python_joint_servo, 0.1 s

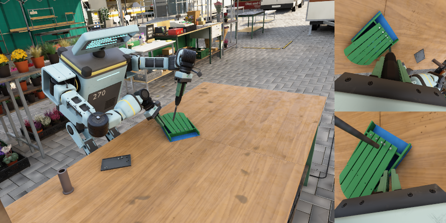R joints 90 9 -82 106 -141 86 82, 468 80 828, 42 25 -87, 19 -97 -18, 8. L joints 112 32 -65 81 -80 101 51, 558 151 1003, -14 -32 -94, 2 -95 32, 33. Torso joints 389. Base. Camera 1285 -902 1484, -56 72 -41, 81 58 -9
right.servo_j([1.578, 0.162, -1.425, 1.845, -2.468, 1.498, 1.436])
right.gripper.move(0.008)
left.servo_j([1.949, 0.559, -1.137, 1.413, -1.401, 1.771, 0.899])
left.gripper.move(0.033)
torso.move(0.389)
base.move(0.000, 0.000, 0.000)

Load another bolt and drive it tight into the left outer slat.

right.servo_j([1.537, 0.268, -1.337, 1.926, -2.379, 1.580, 1.576])
right.gripper.move(0.009)
left.servo_j([1.922, 0.631, -1.096, 1.529, -1.262, 1.725, 0.970])
left.gripper.move(0.000)
torso.move(0.387)
